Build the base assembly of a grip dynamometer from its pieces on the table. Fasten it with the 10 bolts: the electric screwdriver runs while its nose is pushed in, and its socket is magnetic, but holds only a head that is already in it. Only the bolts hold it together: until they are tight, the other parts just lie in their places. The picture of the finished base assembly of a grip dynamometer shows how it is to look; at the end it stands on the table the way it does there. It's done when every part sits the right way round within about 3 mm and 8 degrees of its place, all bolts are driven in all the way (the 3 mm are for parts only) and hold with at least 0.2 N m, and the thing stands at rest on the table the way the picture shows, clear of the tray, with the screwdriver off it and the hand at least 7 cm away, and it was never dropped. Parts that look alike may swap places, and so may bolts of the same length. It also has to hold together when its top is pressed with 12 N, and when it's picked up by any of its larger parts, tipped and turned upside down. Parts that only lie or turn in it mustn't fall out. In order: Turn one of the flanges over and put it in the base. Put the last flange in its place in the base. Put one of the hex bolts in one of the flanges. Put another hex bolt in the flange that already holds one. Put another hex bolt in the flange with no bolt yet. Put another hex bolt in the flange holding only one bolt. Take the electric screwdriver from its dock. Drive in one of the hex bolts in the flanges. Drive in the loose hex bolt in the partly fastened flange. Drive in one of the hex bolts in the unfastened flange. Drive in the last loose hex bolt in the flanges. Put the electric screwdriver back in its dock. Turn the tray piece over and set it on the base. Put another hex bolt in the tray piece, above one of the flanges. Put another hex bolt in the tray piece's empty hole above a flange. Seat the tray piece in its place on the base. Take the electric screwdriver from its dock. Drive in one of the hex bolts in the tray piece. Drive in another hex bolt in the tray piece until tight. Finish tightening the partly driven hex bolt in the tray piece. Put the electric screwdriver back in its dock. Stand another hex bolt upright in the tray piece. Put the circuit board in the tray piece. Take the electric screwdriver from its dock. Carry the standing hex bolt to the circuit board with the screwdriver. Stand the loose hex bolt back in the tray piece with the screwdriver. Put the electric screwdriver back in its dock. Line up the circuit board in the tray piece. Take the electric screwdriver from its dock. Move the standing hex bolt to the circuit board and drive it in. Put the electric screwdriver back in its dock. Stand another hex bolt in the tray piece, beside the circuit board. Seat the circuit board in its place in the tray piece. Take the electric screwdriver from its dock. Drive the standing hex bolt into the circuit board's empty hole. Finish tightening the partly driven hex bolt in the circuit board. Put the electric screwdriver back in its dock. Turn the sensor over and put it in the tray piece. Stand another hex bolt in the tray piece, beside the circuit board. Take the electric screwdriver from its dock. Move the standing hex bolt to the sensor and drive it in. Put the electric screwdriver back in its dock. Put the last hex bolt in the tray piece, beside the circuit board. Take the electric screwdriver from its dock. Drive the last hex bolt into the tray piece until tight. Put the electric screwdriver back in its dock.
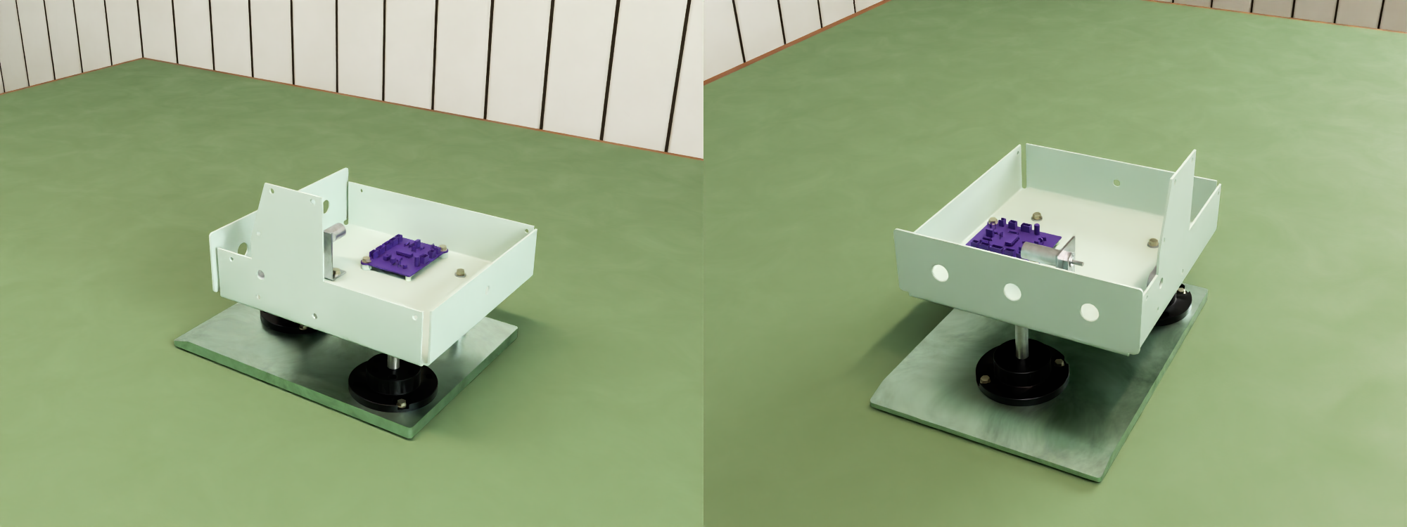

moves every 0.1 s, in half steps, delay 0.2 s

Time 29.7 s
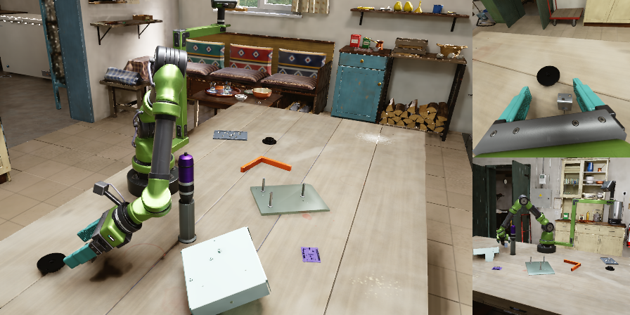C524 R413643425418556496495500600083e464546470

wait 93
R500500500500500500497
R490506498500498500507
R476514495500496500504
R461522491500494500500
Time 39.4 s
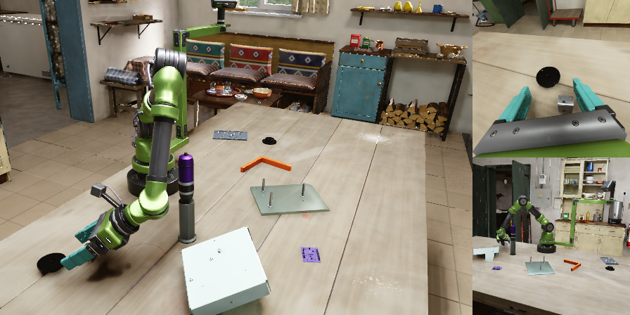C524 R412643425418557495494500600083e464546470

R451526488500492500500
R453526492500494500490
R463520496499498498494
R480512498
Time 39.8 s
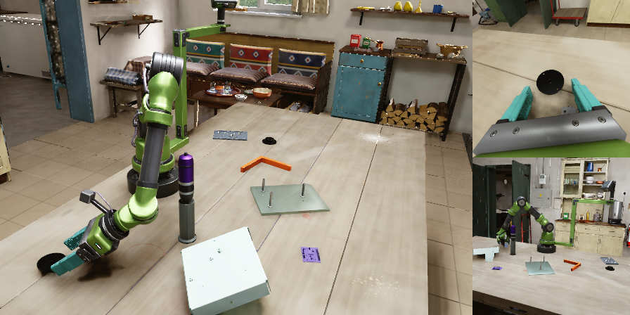C524 R404648423418556492490499600071e461549466

R490504498500500500500
R493504499501500502494
R494504501
R496504500500500500494
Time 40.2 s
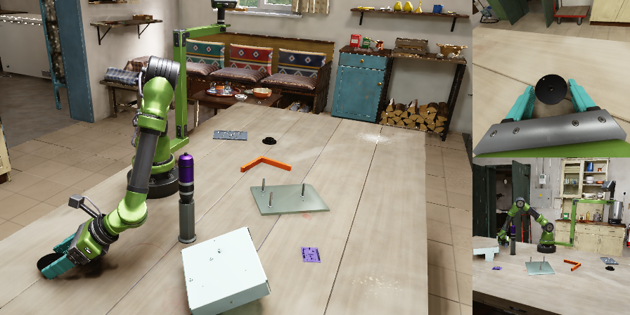C524 R401650423418557491489500599069e461550465

R496504502502502499494
R496504502502502499494
hold
hold
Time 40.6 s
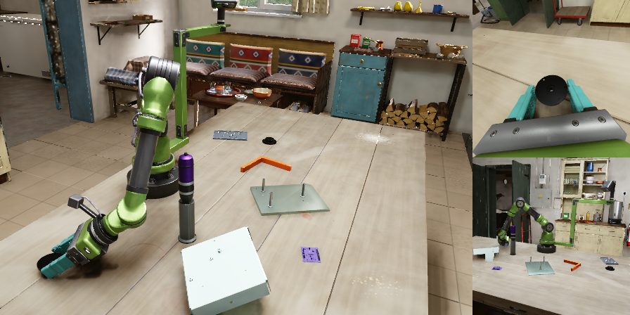C524 R401650423418557492490500599061e460550465

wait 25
R496498502
R496480500500502500500
R495464498494506501500
R498466494477516497500
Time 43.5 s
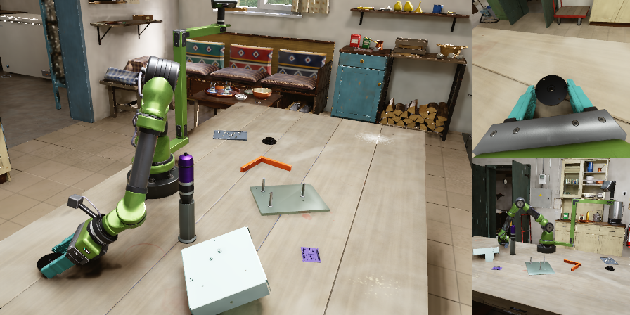C524 R400648423418557492490500600061e460549466

R498480490461528495500
R497490488454536494500
R497494488451540493500
R497494488449542494500
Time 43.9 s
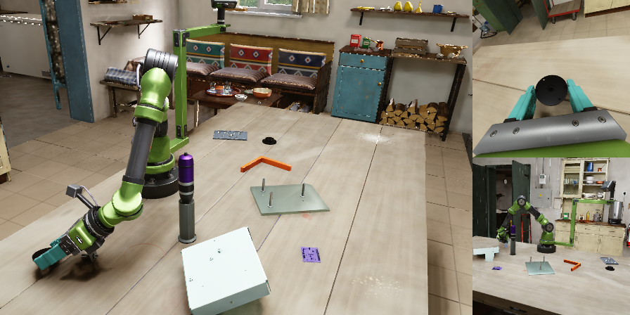C524 R400643421419558494513528595061e459547468

R497494488449540494500
R497494488450540495500
R497496488450542495500
R497496488450542495500
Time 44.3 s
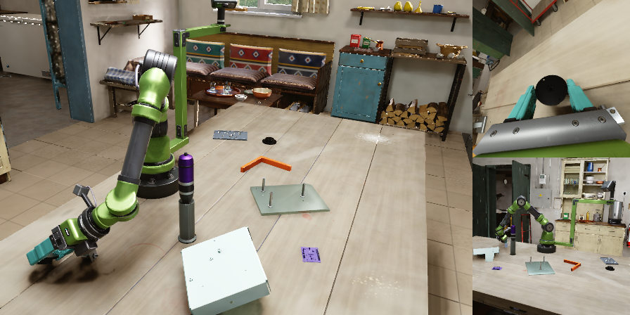C524 R399642418420560496537555575061e459547467

R494496487450542495500
R496494486452542495500
R497494488453542496500
R497494488451542497500
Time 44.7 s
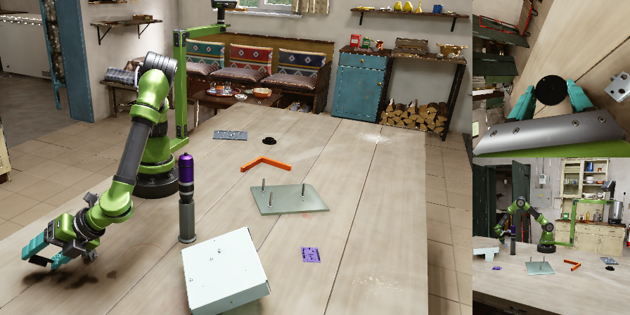C524 R398641415422563499560574530061e458548466

R497496488452542499500e496504495
R496496486454544498500
R497496488454544498500
R497496488452544499500
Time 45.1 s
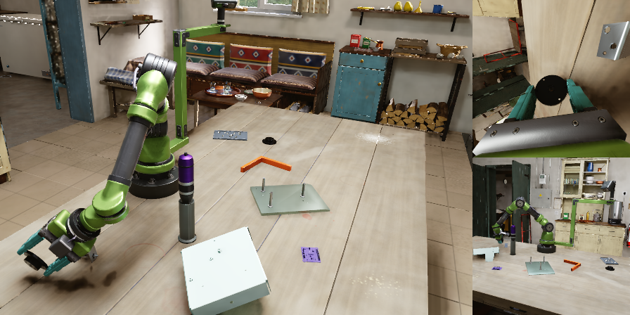C524 R397641413423564502563577489061e458549465

R497496488452544499500
R496494486454544500500
R496494486454544500500
R497496488454546500500
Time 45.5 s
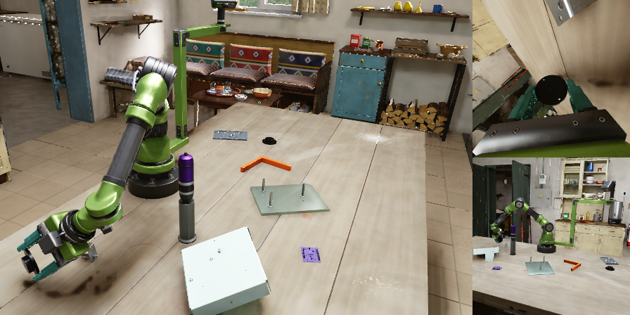C524 R396640410425566505550562439061e459551463

R495496489452546501500
R497496488453546503500
R497496488456546504500
R497494488456546504500
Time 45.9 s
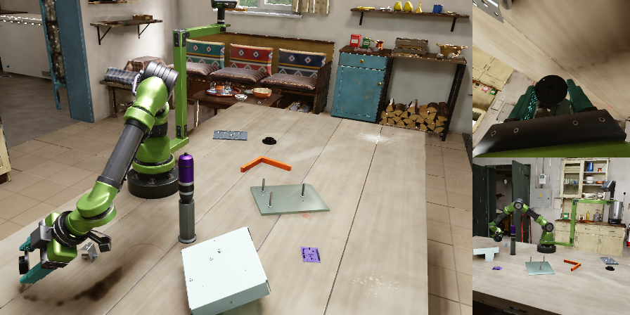C524 R395639408426567507527539412061e459554462

R494496487456546504500
R495500489460542502500
R496506491467534504500
R498518496481520502500
